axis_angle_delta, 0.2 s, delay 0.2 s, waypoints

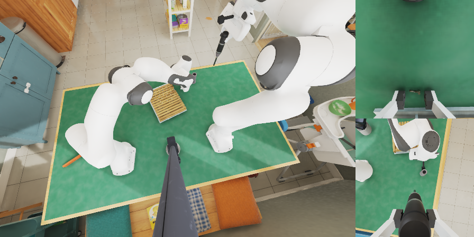R 509 -412 424, -7 39 -92, 98 17 0, 36. L 524 -167 15, -3 15 -99, -97 -23 0, 30. Camera -105 -12 887, 35 -7 -93, -21 -98 0

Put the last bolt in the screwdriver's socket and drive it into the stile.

right position: 0.0 0.0 0.1; rotation: -0.18 -0.18 -0.97 0.6; gripper: 0.0
left position: 0.0 0.0 0.0; gripper: 2.3
